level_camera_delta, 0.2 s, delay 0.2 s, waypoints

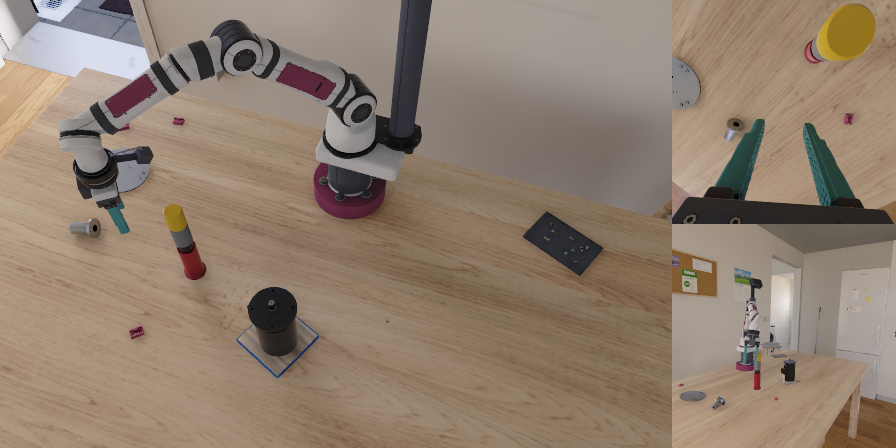R -419 922 674, -5 100 8, 34 10 -93, 45. Camera 1118, 0 82 58, 100 1 0

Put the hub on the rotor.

R432552546498521511500
